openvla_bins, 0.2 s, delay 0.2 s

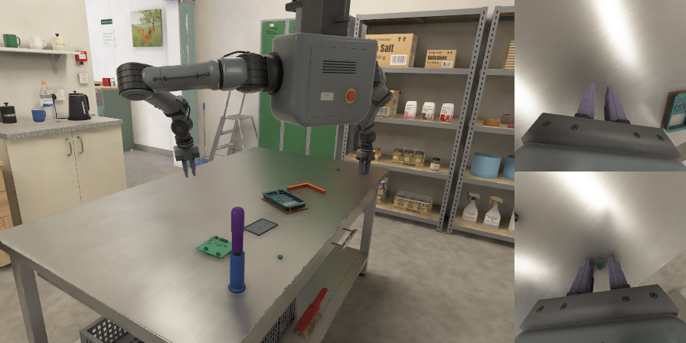R 615 3 1910, -2 96 29, 94 -8 33, 28. L -281 6 1385, 5 88 47, 94 -20 27, 20. Base. Camera 561, 3 -96 -29

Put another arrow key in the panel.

128 128 128 128 128 128 60 128 128 128 128 128 128 55 128 128 128
